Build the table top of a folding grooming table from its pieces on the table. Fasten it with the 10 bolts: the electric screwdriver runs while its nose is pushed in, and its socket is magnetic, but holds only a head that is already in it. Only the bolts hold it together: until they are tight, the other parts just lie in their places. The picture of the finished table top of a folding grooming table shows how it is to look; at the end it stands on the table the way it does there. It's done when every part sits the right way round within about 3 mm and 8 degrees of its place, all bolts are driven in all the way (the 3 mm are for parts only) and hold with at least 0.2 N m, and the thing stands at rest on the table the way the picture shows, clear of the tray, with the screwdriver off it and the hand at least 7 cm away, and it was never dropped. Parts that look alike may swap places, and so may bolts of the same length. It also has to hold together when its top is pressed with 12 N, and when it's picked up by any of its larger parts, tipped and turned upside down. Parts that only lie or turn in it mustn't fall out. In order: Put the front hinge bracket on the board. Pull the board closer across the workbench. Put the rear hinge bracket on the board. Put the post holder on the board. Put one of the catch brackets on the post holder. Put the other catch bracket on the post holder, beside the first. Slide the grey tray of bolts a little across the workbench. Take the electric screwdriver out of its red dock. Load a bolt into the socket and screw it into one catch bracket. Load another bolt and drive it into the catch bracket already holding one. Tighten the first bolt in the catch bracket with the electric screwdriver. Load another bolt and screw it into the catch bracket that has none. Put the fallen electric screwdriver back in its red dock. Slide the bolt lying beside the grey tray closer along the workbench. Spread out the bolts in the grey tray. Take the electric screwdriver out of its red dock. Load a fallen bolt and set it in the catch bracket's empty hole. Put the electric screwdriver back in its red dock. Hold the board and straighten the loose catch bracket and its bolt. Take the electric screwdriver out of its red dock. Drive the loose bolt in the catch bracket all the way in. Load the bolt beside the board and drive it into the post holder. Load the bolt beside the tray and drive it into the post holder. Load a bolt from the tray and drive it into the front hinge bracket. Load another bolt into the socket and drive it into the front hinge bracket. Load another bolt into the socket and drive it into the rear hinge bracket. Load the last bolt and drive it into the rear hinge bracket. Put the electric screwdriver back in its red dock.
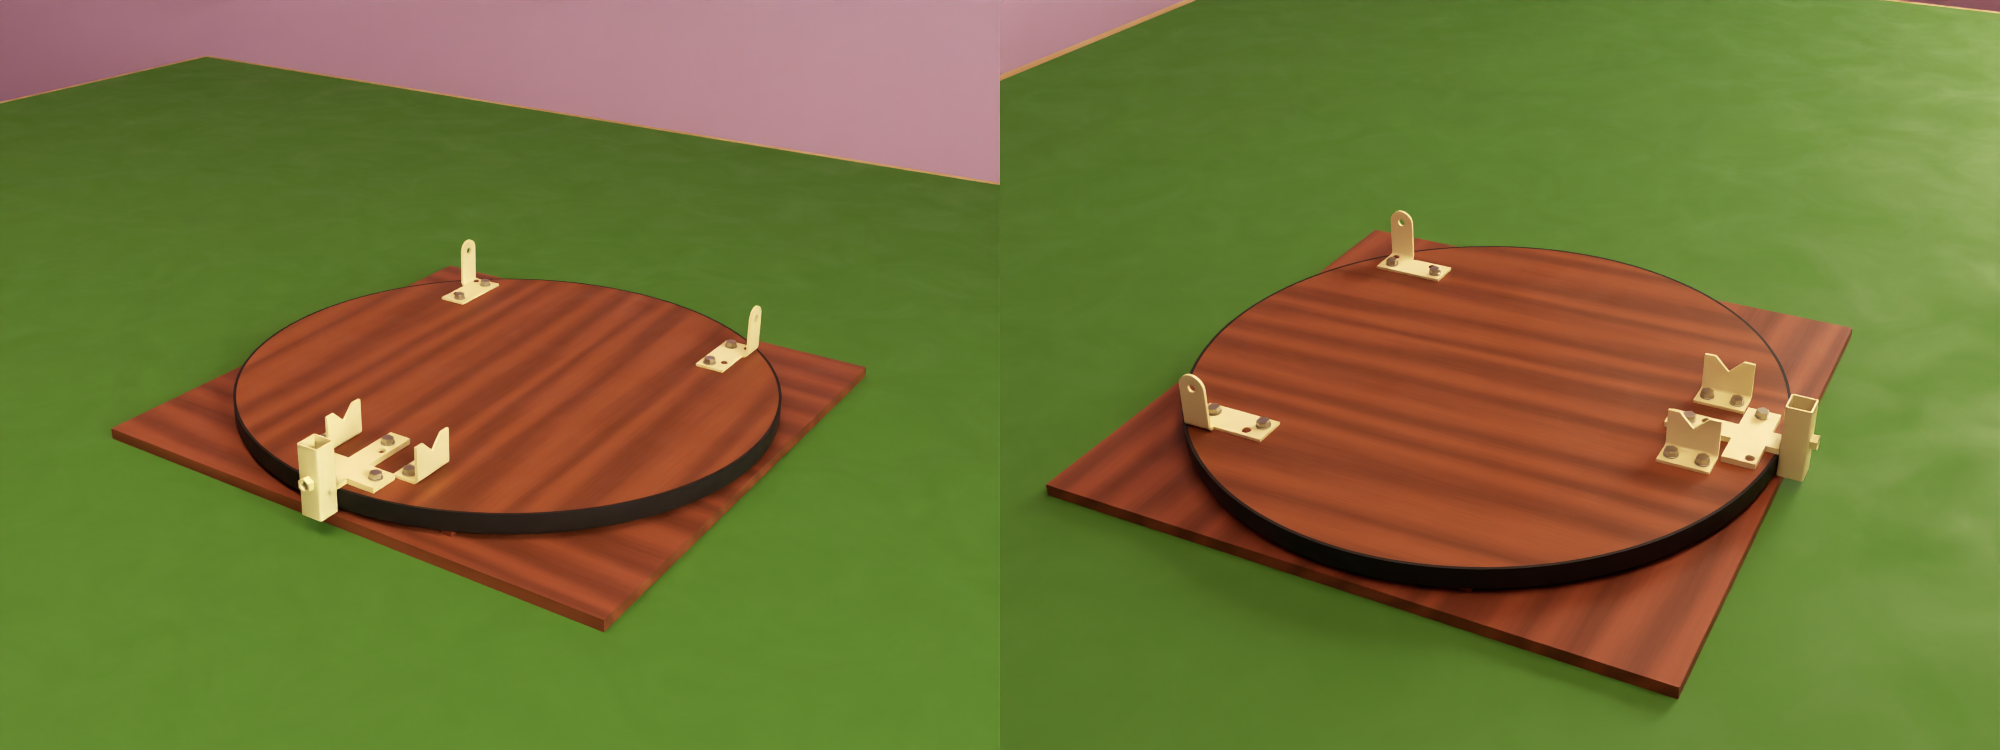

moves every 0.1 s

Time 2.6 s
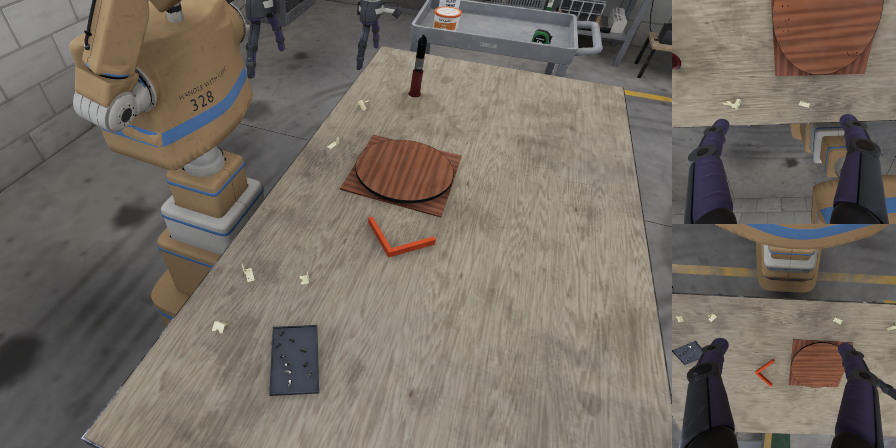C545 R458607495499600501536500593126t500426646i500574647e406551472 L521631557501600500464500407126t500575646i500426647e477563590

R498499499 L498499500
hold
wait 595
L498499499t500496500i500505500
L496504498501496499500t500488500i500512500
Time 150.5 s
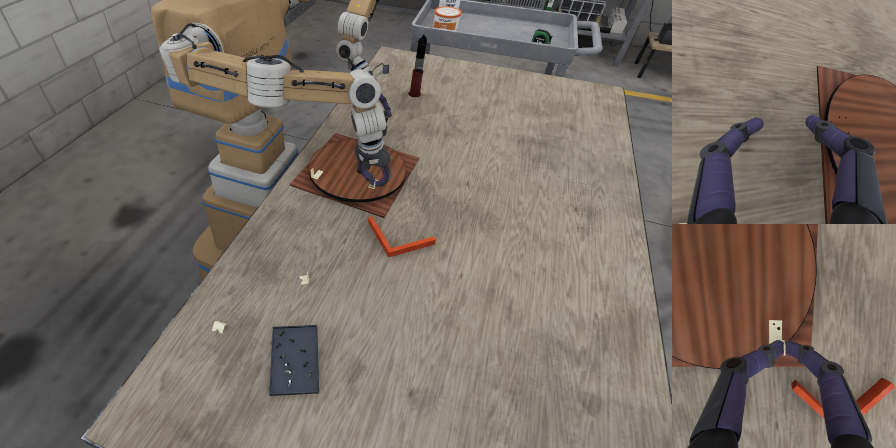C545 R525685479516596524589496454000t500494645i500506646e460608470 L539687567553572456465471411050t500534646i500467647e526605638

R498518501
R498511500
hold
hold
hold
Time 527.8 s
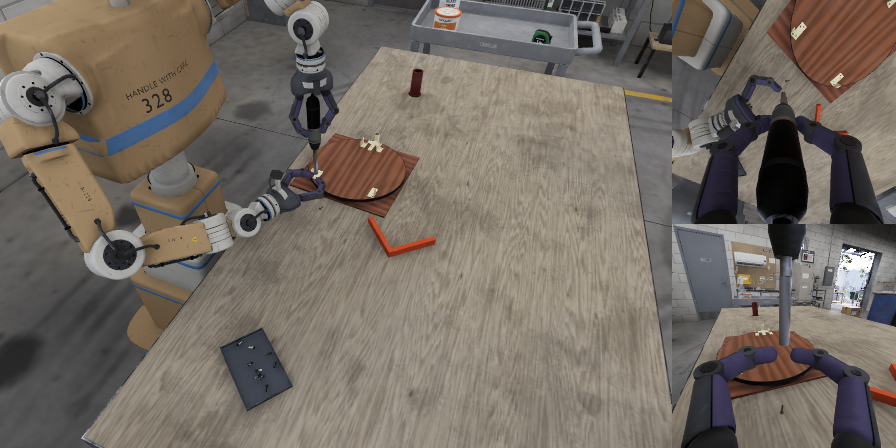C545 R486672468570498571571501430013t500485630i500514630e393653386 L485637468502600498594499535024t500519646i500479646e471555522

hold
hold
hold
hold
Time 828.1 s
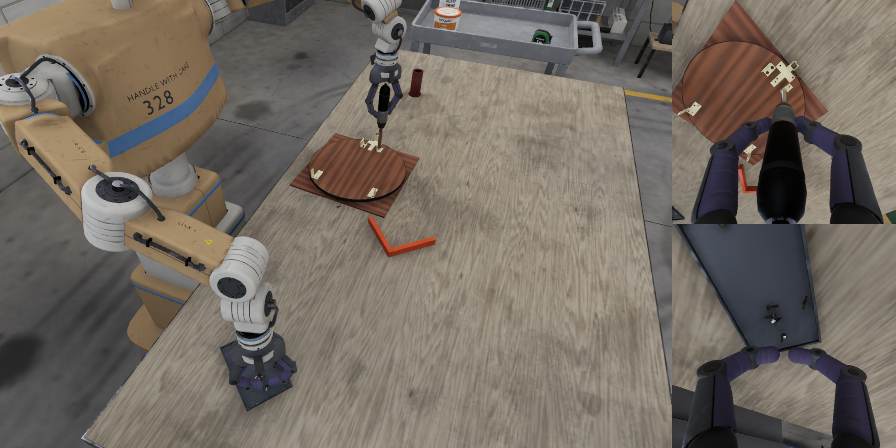C545 R466697342504599488598499520008t500487630i500512631e416608369 L532663532501600498592500540023t500520646i500480646e485576561

L499499499
L499499499
hold
hold
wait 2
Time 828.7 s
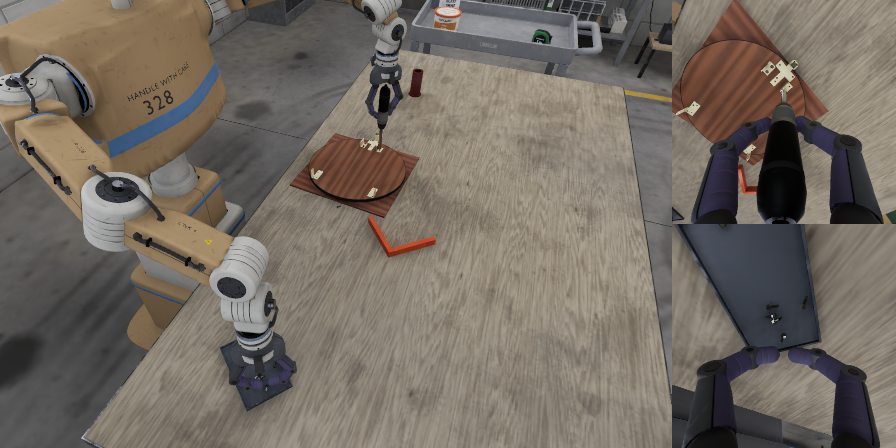C545 R466697342504599488598499520008t500487630i500512631e416608369 L532663532501600498592500540023t500520646i500480646e485576561

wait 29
L498498501
hold
L498499501
L498500500
L498501500
L498501500
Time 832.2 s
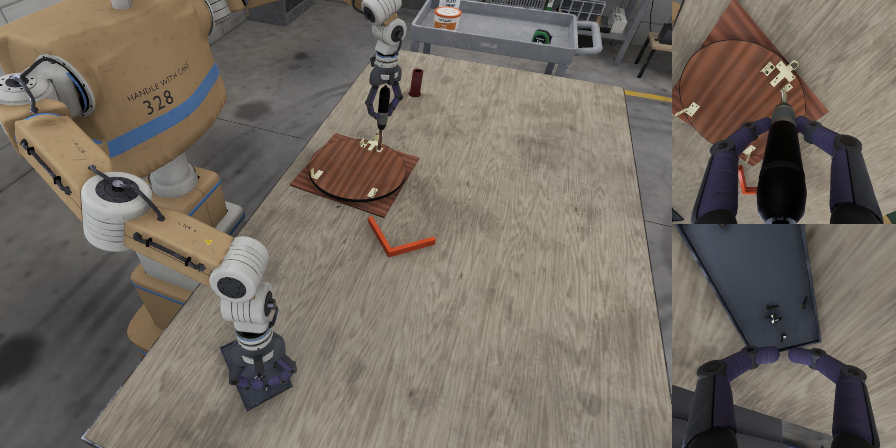C545 R466697342504599488598499520008t500487630i500512631e416608369 L532664532501600498592500540023t500520646i500480646e485577561

L498501501
L498501501
L498502500
hold
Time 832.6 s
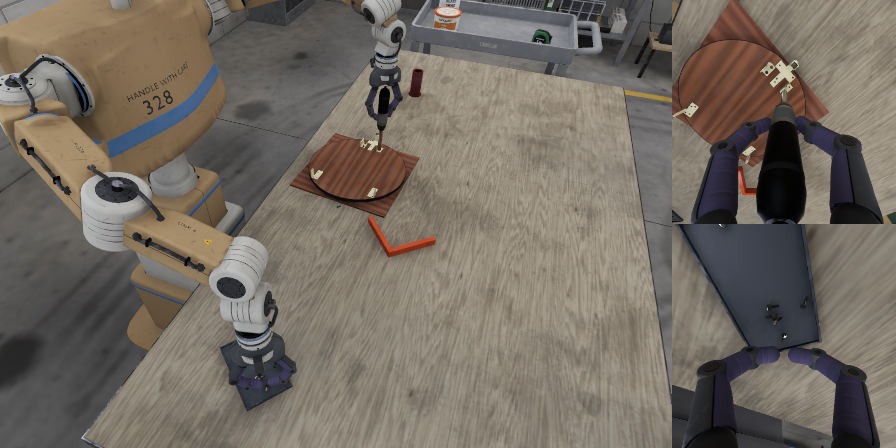C545 R466697342504599488598499520008t500487630i500512631e416608369 L532665532502600498592499540023t500519645i500479646e486577561

L499501501
L498501502
hold
hold
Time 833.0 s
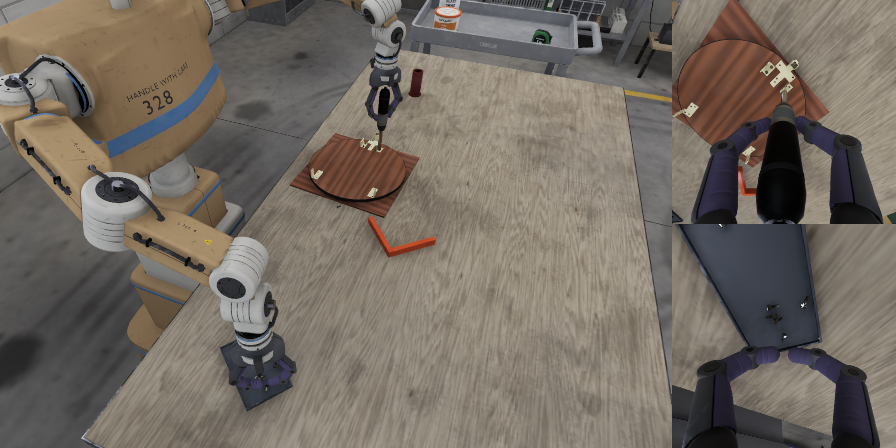C545 R466697342504599488598499520008t500487630i500512631e416608369 L532665532502600498592499540023t500519645i500479646e486577561

L497501501
L497501500
L498501500
L499501501
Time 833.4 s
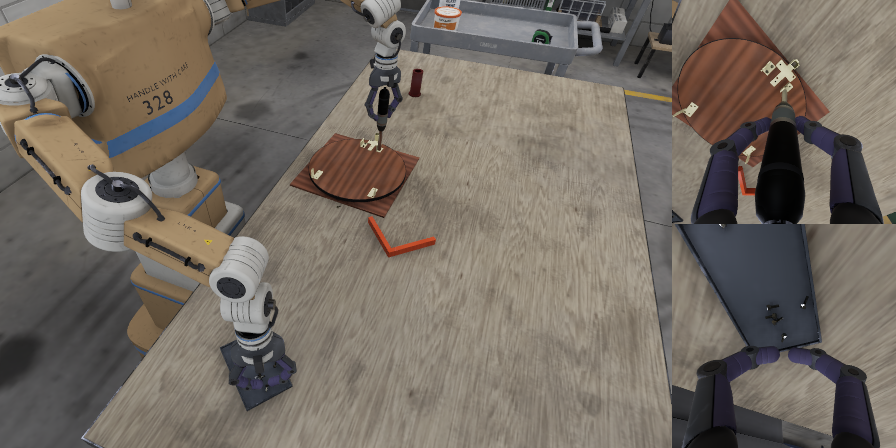C545 R466697342504599488598499520008t500487630i500512631e416608369 L532665531502600498592499540023t500519645i500479646e486577561

hold
hold
L498500502
hold
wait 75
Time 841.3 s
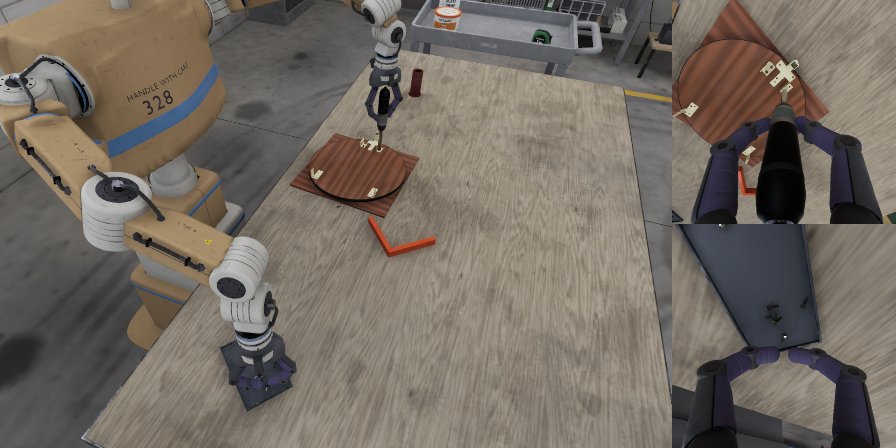C545 R466697342504599488598499520008t500487630i500512631e416608369 L532665532501600498592499540023t500519645i500479646e486577561

hold
hold
hold
hold
hold
hold
hold
hold
hold
hold
hold
hold
hold
hold
hold
hold
hold
hold
hold
hold
hold
hold
hold
hold
hold
hold
hold
hold
hold
hold
hold
hold
hold
hold
hold
hold
hold
hold
hold
hold
hold
hold
hold
hold
hold
hold
hold
hold
hold
hold
hold
hold
hold
hold
hold
hold
hold
hold
hold
hold
hold
hold
hold
hold
hold
hold
hold
hold
hold
Lt500477490
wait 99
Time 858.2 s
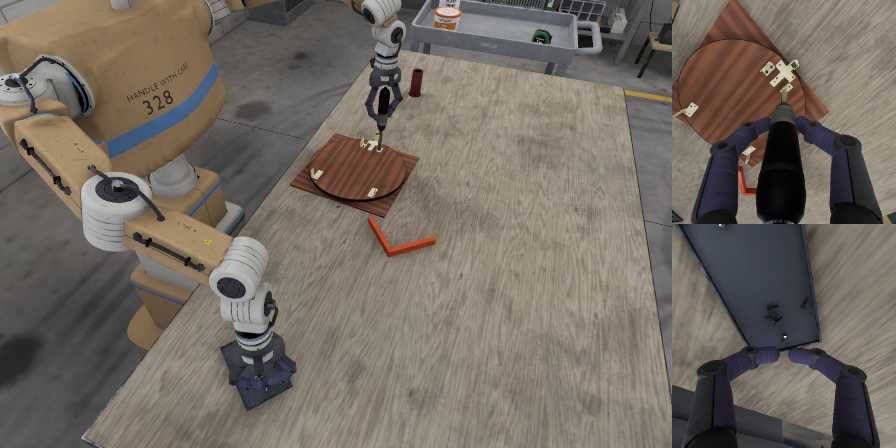C545 R466697342504599488598499520008t500487630i500512631e416608369 L532665532501600498592499540023t500519645i500479646e486577561

R497501501 L498499501
R497508502500499500500 L498496501
R497512502500498500500 L498491500
R496511502 L499483499
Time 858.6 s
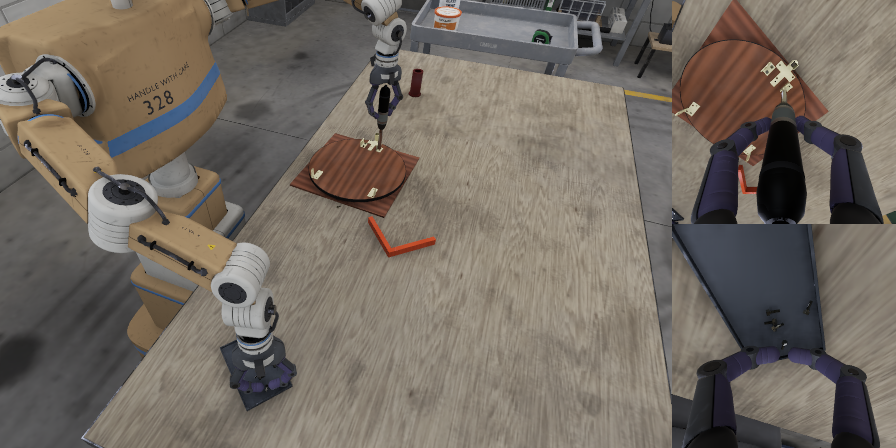C545 R466701342503599488598499521008t500487630i500512631e417610370 L532664532501600498592500540023t500520646i500480646e485577561

R496507502 L499476499
R496503501 L499475498
R497501500 L499479497
L499488498
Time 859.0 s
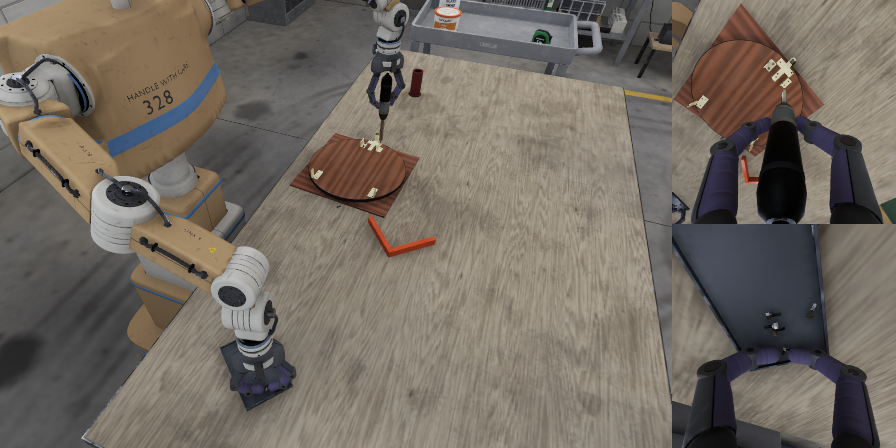C545 R465703342504599488598499522007t500488629i500512630e417611371 L532654531502600498592499540023t500520646i500480646e484572559

hold
Rt500499501
Rt500505501i500496501
hold
Ri500495500
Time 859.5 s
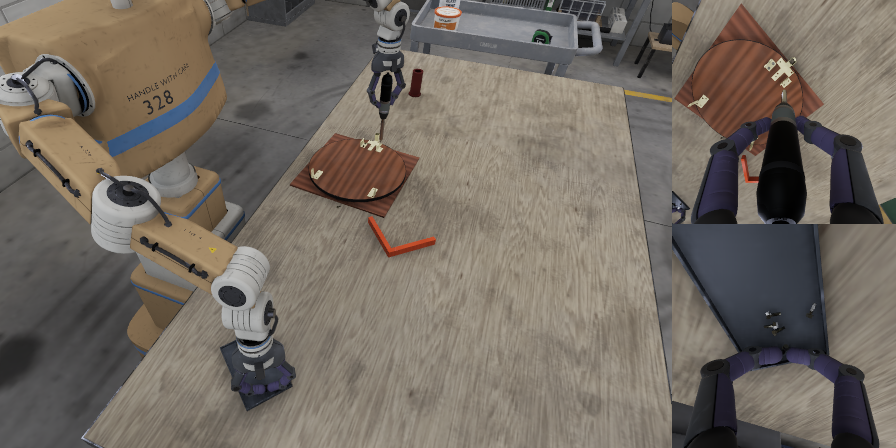C545 R465703342504599488598499522003t500490630i500510630e417611371 L532654530501600498592500540023t500520646i500480646e484572559

Rt500503500i500495500
Rt500499500i500499500
Rt500502498i500495497
hold
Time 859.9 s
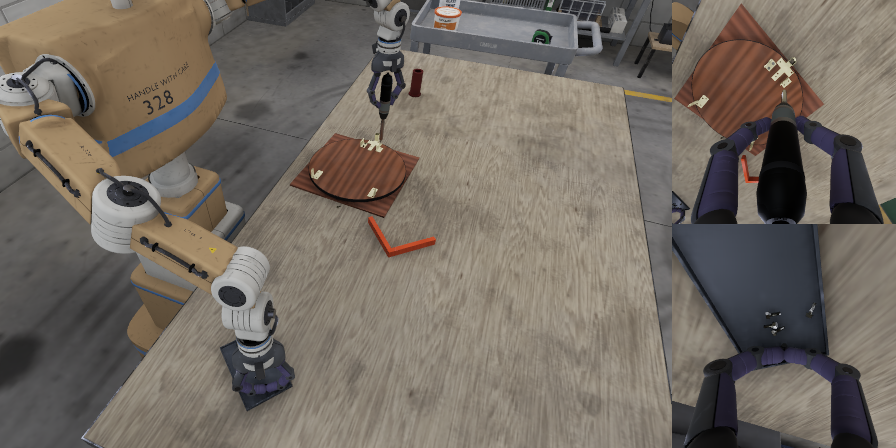C545 R466703342504599488598499522000t500493629i500507630e417611371 L532654530501600498592500540023t500520646i500480646e484572559

R497499502t500504498i500494497
hold
Ri500493496
Rt500505497i500492495
Ri500491495
Rt500506497
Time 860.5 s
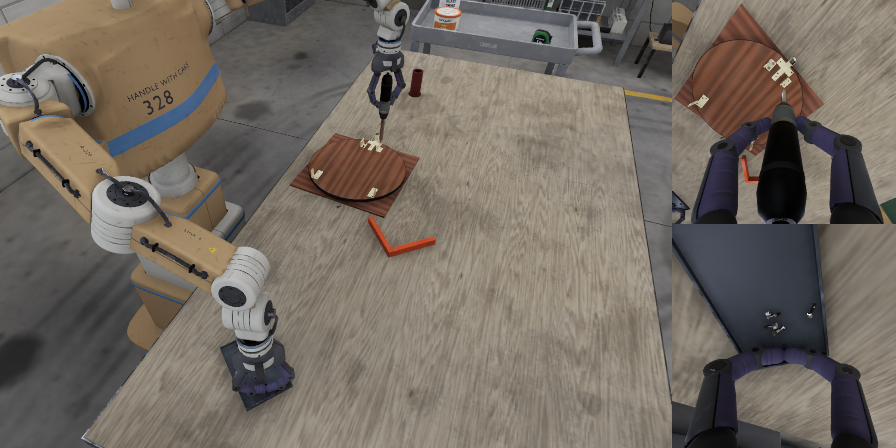C545 R465703342504599488598499522000t500493629i500507630e417611371 L532654530501600498592500540023t500520646i500480646e484572559

Rt500506496i500490494
Rt500507496i500489493
Ri500488493
hold
hold
hold
Ri500488492
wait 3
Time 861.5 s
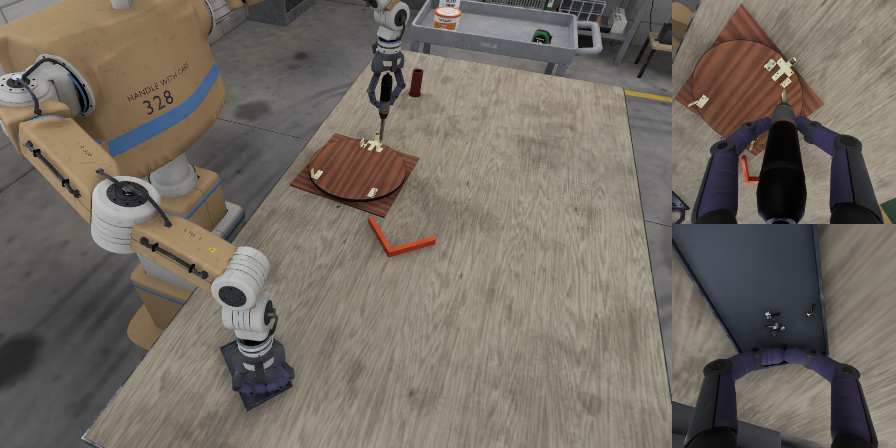C545 R465703342504599488598499522000t500493629i500507630e417611371 L532654530501600498592500540023t500520646i500480646e484572559

hold
hold
hold
hold
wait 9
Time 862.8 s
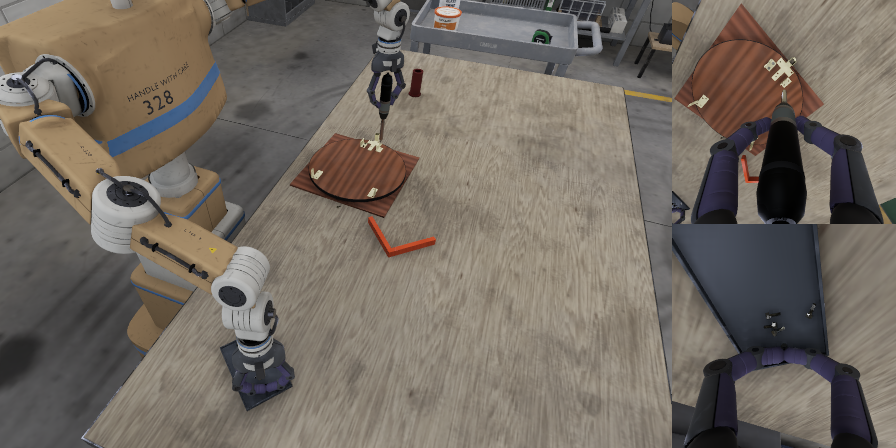C545 R465703342504599488598499522000t500493629i500507630e417611371 L532654530501600498592500540023t500520646i500480646e484572559

hold
hold
hold
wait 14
R497498502 L494496496
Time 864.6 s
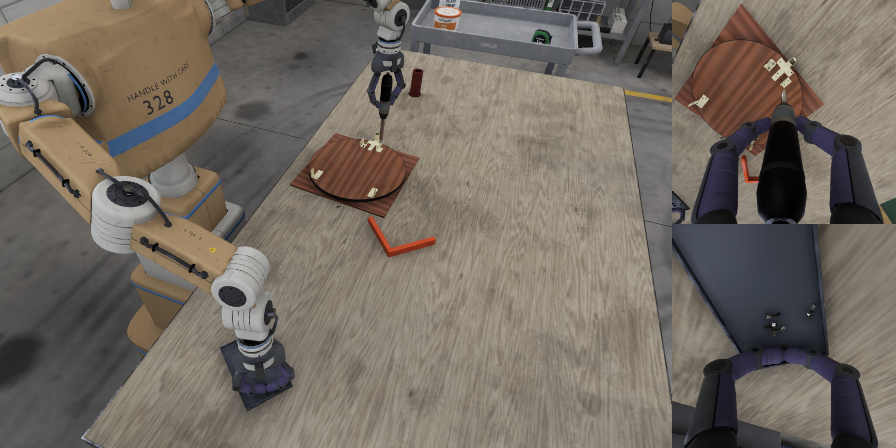C545 R465703342504599488598499522000t500493629i500507630e417611371 L532654530501600498592500540023t500520646i500480646e484572559

R497496502 L490494490
R497491502 L484492482499501500500
R497485504501501499500 L477490474
R498482510503502497500t500508495 L472488468
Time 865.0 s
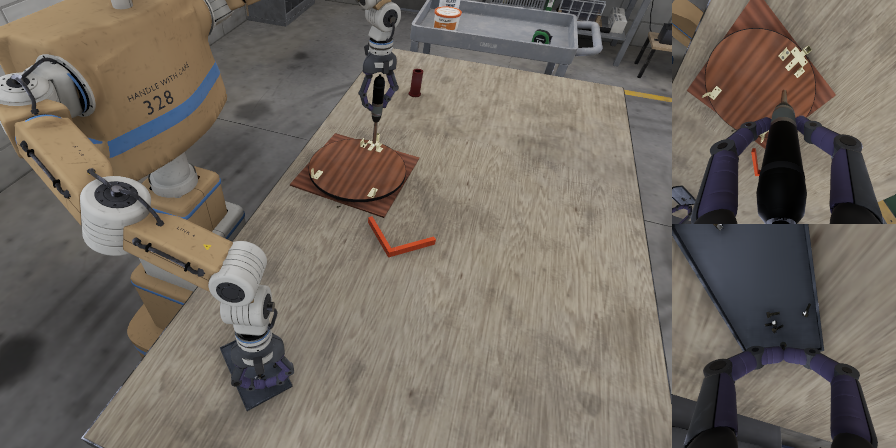C545 R465699343505599489598498521000t500492630i500506630e415609368 L525651521502600497592500539023t500520646i500480646e484570559

R499481516504504495500e485488483 L470488464e498491484
R500483524507506492500 L469488461499501500500e495486480
R501487531510508490500 L468488462
R502490537512509488500t500507495i500489494 L467486461499501500500
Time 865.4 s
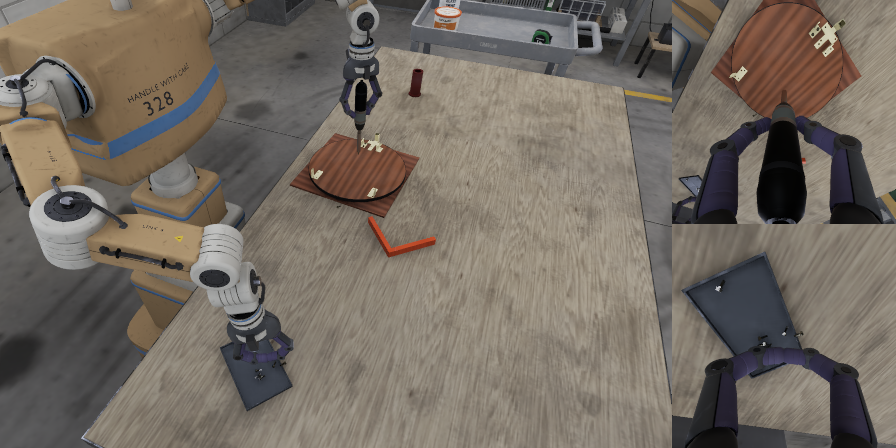C545 R466693355517599499598483510000t500494629i500505629e405606359 L512647503502600497592499538023t500520646i500480646e482565553

R503493539512510488500 L469486463499501501500e496491475
R503494541513510488500 L469486462499501501500e492486472
R503494543514510488500t500507496 L467487462499501500500
R503494542515509488500 L467488463499501500500e490491471
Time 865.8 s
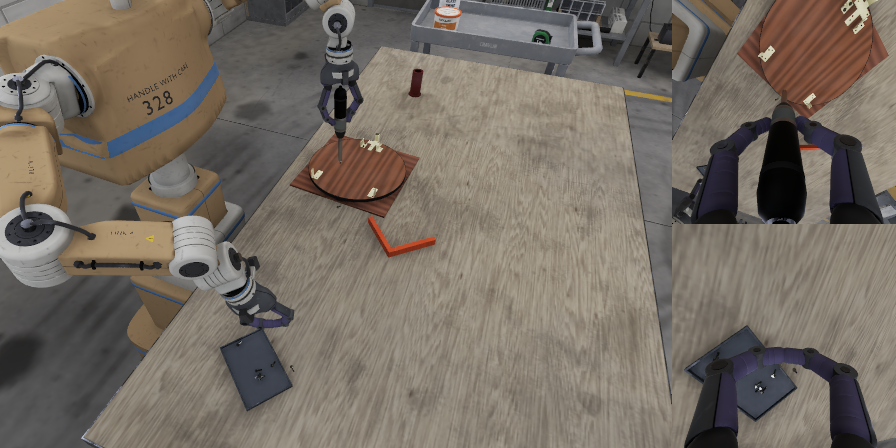C545 R468691371532594511595468493000t500494629i500504629e394610354 L500642488502600496593499537023t500520646i500480646e479559542

R503493543516509488500 L468487463
R503492542516508489500i500489493 L471487466499501500500
R504493542516508490500 L474488471499501500500
R504494541516508490500 L481491479499501501500
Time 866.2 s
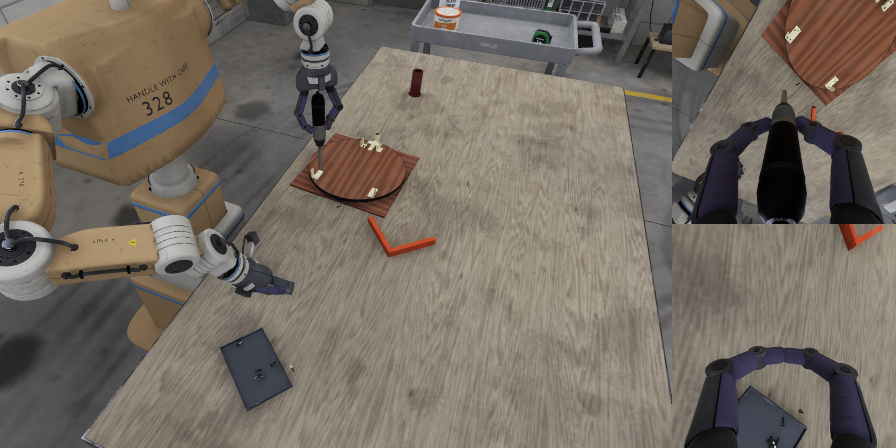C545 R470688391551581528585457470000t500494629i500505629e386616352 L487637471502600495593500536023t500520646i500480646e474556529

R504494540517508490500 L488493487
R504494541518507491500e491515503 L493495494
R505494542518506491500
R505494542517506491500 L499498501499500500500
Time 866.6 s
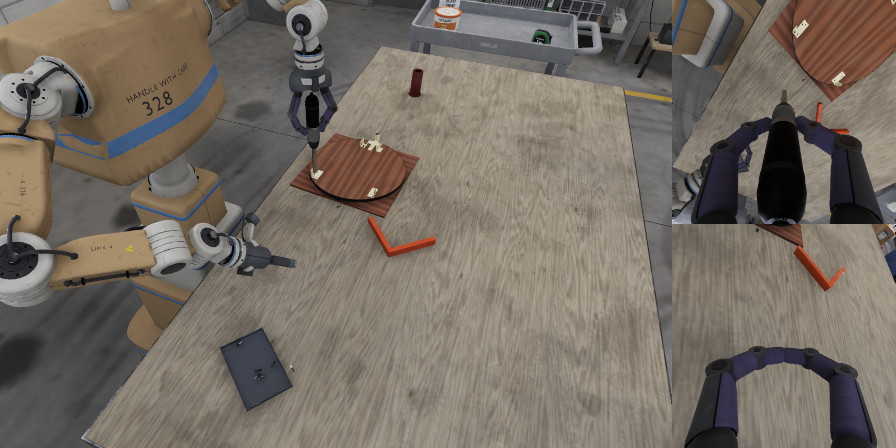C545 R472685407562567540577458452000t500494629i500505629e382623353 L484636468502600495594500535023t500520646i500480646e472556526

R505494543518506492500
R505495542518505492500
R504495543519504492500
R504494542519504493500
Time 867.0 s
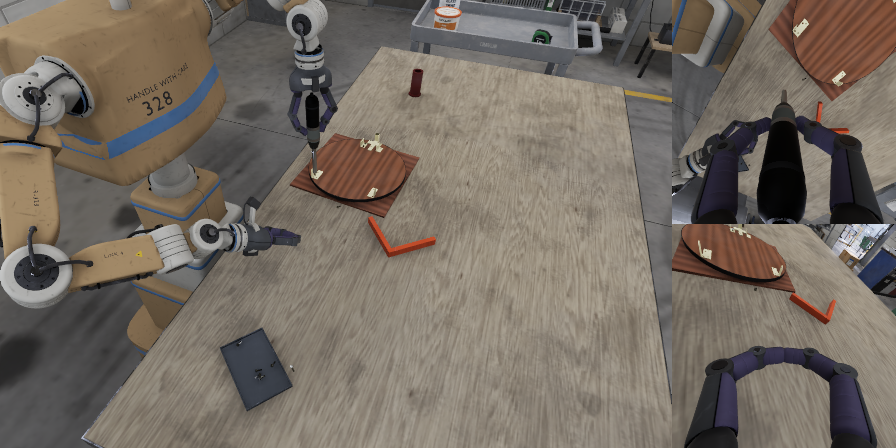C545 R474683428573545552568467434000t500494629i500505629e380634359 L484636468502600494594501535023t500520646i500480646e473556526

R504494540519504493500
R504495540519503493500e502527523
R504495542519502493500
R505494543519501494500
